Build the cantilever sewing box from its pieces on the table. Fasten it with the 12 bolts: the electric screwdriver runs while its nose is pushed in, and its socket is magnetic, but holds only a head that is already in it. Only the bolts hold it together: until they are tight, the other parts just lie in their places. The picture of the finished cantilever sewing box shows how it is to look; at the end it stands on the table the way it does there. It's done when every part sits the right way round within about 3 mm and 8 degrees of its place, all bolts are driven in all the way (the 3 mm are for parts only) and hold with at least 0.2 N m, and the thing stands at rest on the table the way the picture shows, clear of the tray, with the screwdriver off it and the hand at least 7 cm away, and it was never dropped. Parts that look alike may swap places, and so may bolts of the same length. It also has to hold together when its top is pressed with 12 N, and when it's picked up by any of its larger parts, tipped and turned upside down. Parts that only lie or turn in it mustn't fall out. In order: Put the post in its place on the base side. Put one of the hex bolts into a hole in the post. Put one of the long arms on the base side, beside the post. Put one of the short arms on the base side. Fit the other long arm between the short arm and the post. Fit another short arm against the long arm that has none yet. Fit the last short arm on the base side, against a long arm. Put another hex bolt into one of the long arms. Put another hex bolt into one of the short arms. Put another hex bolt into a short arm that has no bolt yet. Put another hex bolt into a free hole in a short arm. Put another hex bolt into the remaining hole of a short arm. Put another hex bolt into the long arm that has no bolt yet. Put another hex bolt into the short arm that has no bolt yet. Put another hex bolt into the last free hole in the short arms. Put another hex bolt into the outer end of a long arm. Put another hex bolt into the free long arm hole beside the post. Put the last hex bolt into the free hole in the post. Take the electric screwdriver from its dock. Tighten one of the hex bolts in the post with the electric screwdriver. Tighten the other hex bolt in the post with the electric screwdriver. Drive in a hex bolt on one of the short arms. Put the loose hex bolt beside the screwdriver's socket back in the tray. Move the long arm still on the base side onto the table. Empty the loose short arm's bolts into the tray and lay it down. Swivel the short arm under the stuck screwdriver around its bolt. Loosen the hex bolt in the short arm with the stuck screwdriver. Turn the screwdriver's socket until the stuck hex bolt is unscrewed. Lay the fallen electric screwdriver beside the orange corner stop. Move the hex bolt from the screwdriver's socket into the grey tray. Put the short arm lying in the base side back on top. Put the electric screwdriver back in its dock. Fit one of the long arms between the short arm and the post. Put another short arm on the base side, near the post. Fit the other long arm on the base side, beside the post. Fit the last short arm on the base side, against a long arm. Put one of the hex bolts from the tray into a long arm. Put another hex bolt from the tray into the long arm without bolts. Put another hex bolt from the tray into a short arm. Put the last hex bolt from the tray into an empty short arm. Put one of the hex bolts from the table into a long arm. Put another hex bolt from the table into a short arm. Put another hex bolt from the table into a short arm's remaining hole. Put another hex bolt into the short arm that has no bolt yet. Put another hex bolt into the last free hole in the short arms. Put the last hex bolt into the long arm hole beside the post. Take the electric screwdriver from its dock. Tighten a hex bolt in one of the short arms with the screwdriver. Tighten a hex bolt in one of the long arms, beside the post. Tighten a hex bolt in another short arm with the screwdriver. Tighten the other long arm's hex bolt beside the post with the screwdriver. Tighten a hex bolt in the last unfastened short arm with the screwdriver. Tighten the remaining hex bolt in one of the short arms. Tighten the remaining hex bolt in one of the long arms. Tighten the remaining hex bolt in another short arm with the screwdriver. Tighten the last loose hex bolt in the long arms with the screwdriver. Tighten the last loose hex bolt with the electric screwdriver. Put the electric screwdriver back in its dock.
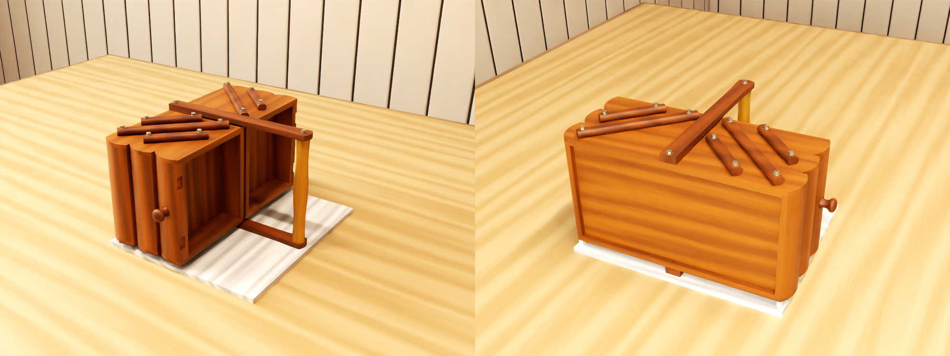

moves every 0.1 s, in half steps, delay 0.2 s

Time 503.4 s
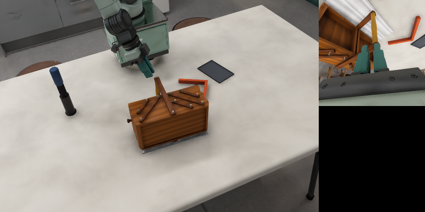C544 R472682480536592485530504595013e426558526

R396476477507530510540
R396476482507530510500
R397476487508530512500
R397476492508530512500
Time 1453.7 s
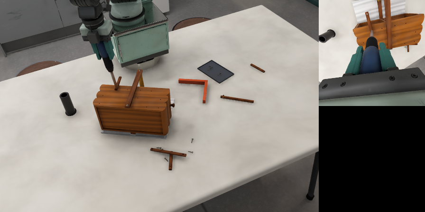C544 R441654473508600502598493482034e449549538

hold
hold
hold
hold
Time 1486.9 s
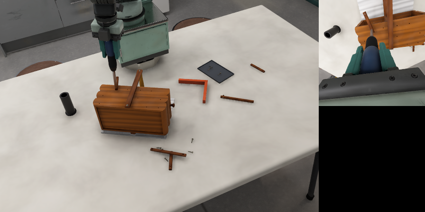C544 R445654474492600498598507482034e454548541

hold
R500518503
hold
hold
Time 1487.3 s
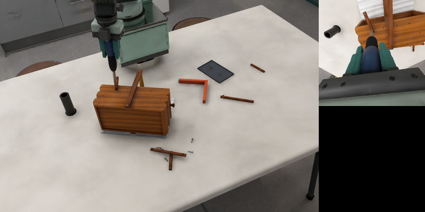C544 R445654474493600498598507482034e454548542

R501518504
hold
hold
R500518503499500496500
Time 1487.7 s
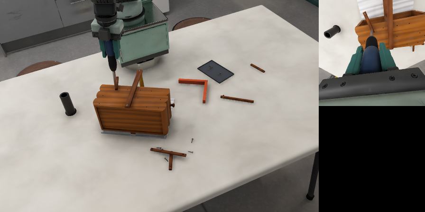C544 R445654474493600498598507482034e454548542

hold
R501518504497500497500
hold
hold
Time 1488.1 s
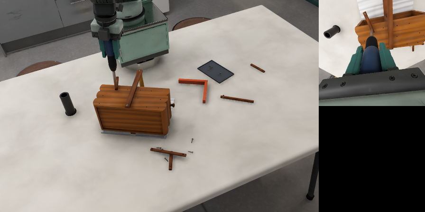C544 R445654474493600497598507482034e454548542

hold
hold
R500518506
R500518506497500494500
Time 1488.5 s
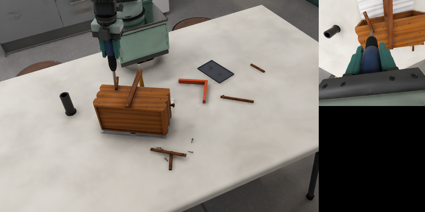C544 R445654474492600497598507482034e454548542

hold
hold
hold
hold
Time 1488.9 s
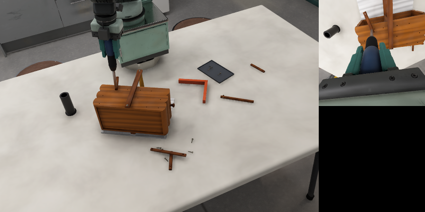C544 R445654475493600497598506482034e453547542

hold
hold
hold
R501518504497500494500
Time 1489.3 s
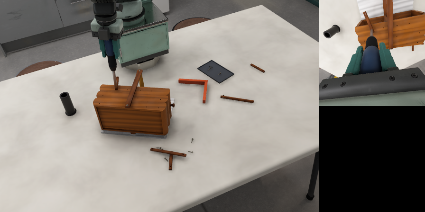C544 R445654475493600497598506482034e453547543

hold
R501518504
hold
hold
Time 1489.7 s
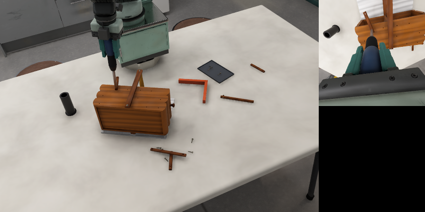C544 R445654475493600496598506482034e453547543

hold
hold
R501518504497500494500
hold
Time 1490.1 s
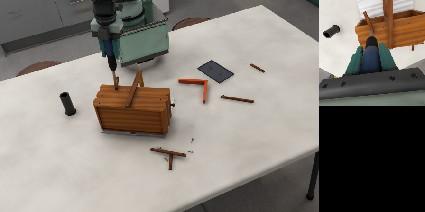C544 R445654475493600496598506482034e453547543

hold
hold
R501518504
hold
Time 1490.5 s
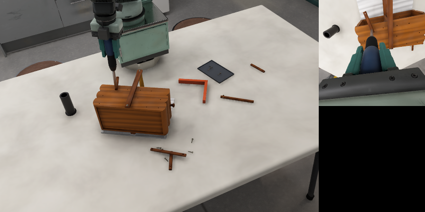C544 R445654475494600496598506482034e453547543

hold
hold
R500518506497500494500
hold
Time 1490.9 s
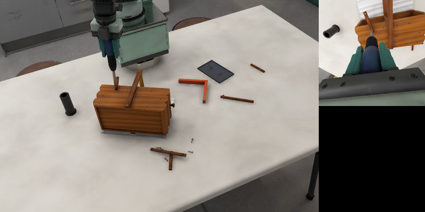C544 R445654475494600496598505482034e453547543

hold
hold
R500518503499500493500
hold
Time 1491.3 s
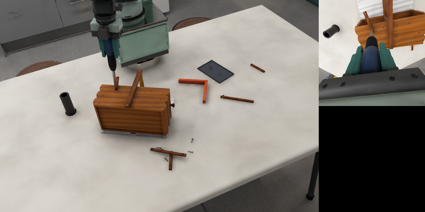C544 R445654475494600495598505482034e453547544

R501518504
hold
hold
hold
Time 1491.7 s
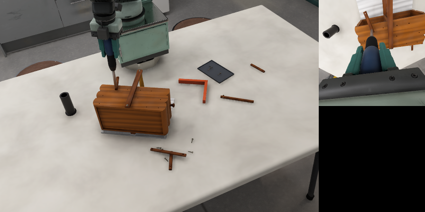C544 R445654475494600495598505482034e453547543

hold
hold
hold
hold
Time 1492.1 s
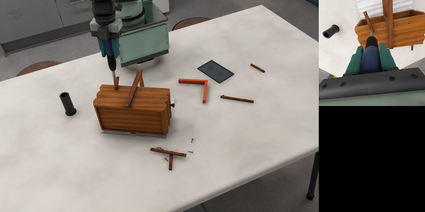C544 R445654475494600495598505482034e453547543

hold
hold
hold
hold
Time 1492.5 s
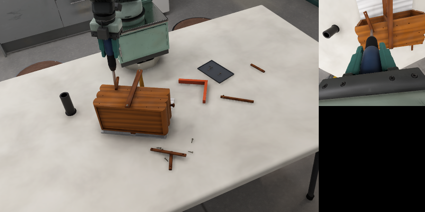C544 R445654475494600495598505482034e453547543

hold
hold
hold
hold
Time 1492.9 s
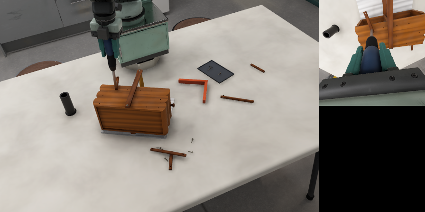C544 R445654475494600495598505482034e453547543

R501518504
R500518506
hold
hold
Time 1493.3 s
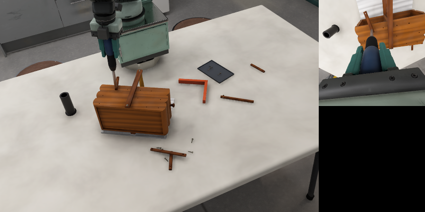C544 R445654475494600495598505482034e453547544

R500518506
hold
hold
hold
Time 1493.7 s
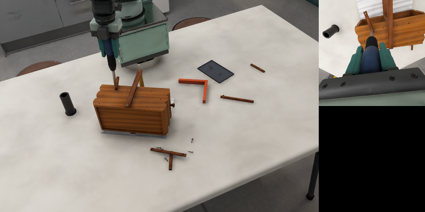C544 R445654475495600495598504482034e453547544

hold
R500518506499500493500
hold
hold
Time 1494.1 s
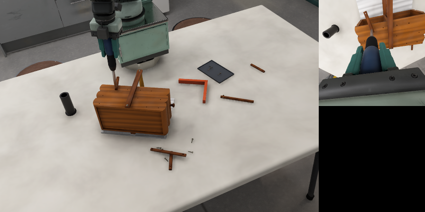C544 R444654475495600495598504482034e453547544

hold
hold
hold
hold
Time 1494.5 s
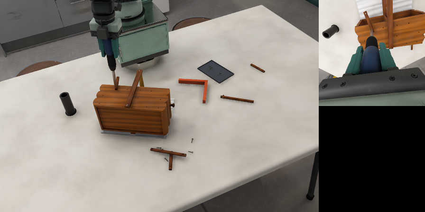C544 R444654475495600494598504482034e453547544

hold
R500518506
hold
hold
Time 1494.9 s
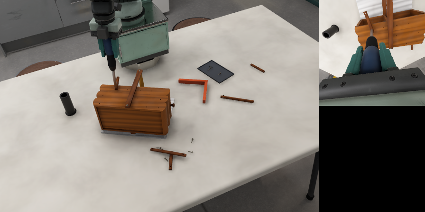C544 R444654475495600494598504482034e453547544

hold
hold
hold
hold
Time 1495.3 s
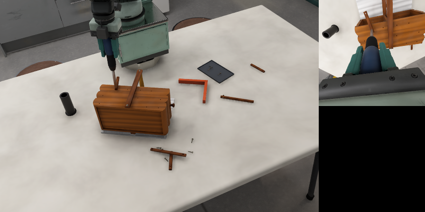C544 R444654475495600494598504482034e453547544

hold
hold
R500518506499500493500
hold
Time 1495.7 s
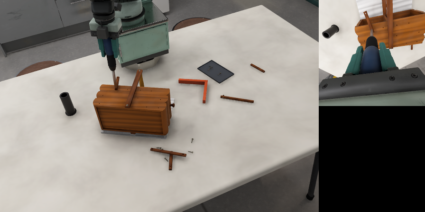C544 R444654475495600494598504482034e453547544

hold
hold
hold
hold
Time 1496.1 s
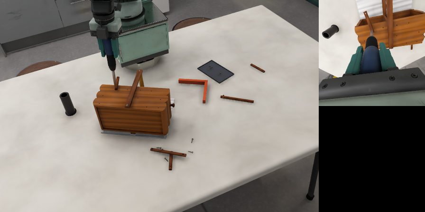C544 R444654475495600494598504482034e452547544

R500518506
hold
hold
hold
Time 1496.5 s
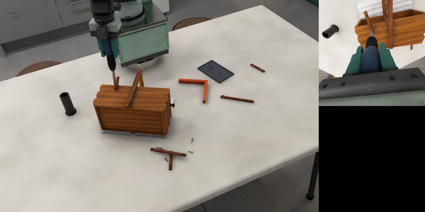C544 R444654475496600494598503482034e452547544

R500518506499500493500
hold
hold
hold
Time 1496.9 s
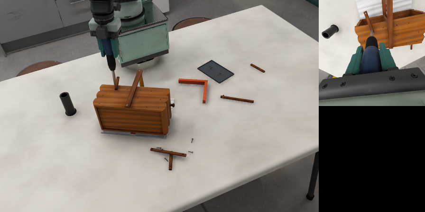C544 R444654476496600494598503482034e452547545

hold
hold
hold
hold
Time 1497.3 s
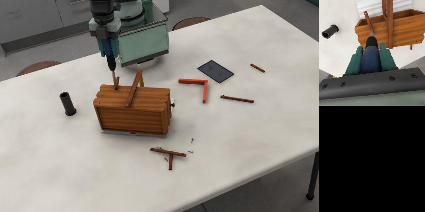C544 R444654476496600494598503482034e452547545

R500518506
hold
hold
R500518506500500492500
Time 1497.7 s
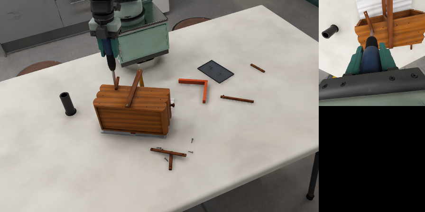C544 R444654476496600493598503482034e452547545

hold
hold
hold
R500518506
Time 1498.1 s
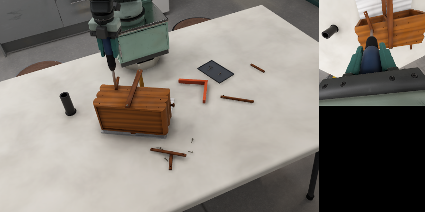C544 R444654476496600494598503482034e452547545

hold
hold
hold
hold
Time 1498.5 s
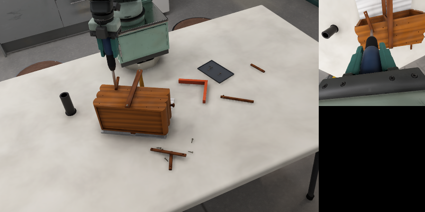C544 R444654476496600493598502482034e452547545

hold
R500518506
hold
hold
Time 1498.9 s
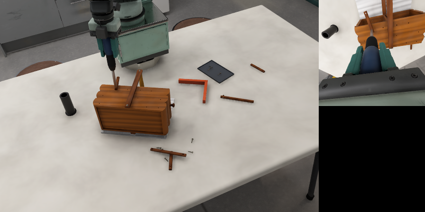C544 R444654476496600493598502482034e452547545

hold
hold
hold
hold
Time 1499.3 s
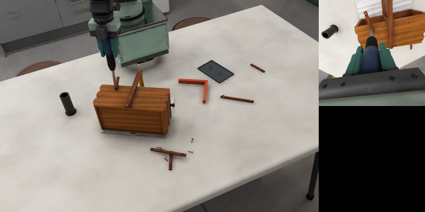C544 R444654476497600493598502482034e452547545

hold
hold
hold
hold
